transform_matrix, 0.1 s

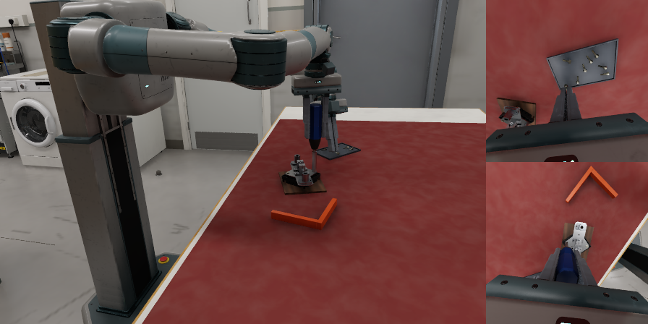R 578 61 156, 0 0 -100, -95 -31 0, 34. L 623 266 36, 17 -32 -93, 78 62 -7, 3. Base. Camera 672 -957 488, -28 88 -38, 96 27 -6
right matrix: 0.308 -0.951 -0.002 0.578 -0.951 -0.308 0.001 0.061 -0.002 0.002 -1.000 0.156; gripper: 0.034
left matrix: -0.596 0.784 0.174 0.623 0.719 0.617 -0.320 0.266 -0.358 -0.065 -0.931 0.036; gripper: 0.003
base: 0.000 0.000 0.000

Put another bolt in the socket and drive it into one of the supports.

right matrix: 0.301 -0.954 0.000 0.579 -0.954 -0.301 0.001 0.061 -0.001 0.000 -1.000 0.152; gripper: 0.024
left matrix: -0.767 0.625 0.148 0.618 0.536 0.750 -0.387 0.253 -0.353 -0.217 -0.910 0.052; gripper: 0.000
